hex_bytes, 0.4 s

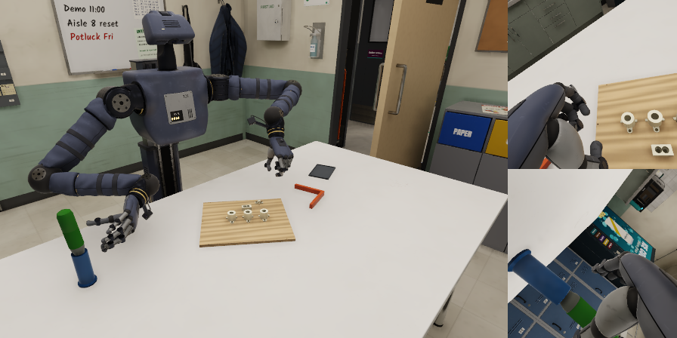R -419 496 685, -74 8 -67, 67 16 -73, 96, tips 15 -13 123, 21 102 125, 4 106 125, -13 107 121, -28 101 104. L 66 472 1011, -22 97 -12, -48 0 88, 24, tips 16 -20 107, 16 -75 108, 6 -44 75, -10 -40 66, -22 -39 59. Camera 624, 0 41 91, 100 0 0

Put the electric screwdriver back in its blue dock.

done
